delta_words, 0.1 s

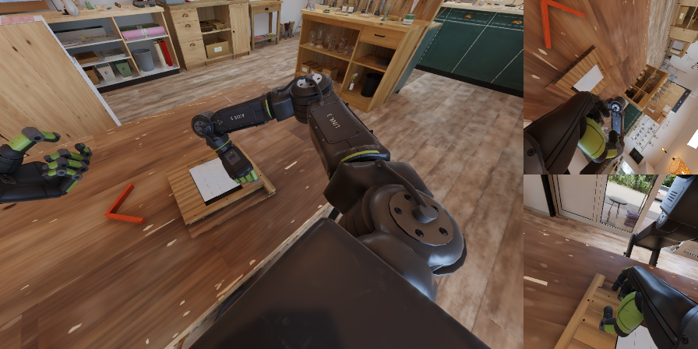R -36 474 398, 28 94 21, 54 2 -84, 19, tips 17 23 107, 17 70 108, 6 44 74, -10 40 66, -21 39 59. L -329 196 247, 70 -34 62, -1 -88 -47, 16, tips 17 -25 107, 17 -68 107, 7 -43 74, -10 -40 66, -21 -39 60. Base. Head -41 50. Camera 540, 0 76 65, 100 0 0

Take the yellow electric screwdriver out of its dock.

R up 2 close 1t500500500i500500500m500500500r500500500l500500500 L up 1 near 1 open 1t500500500i500500500m500500500r500500500l500500499 B500500500
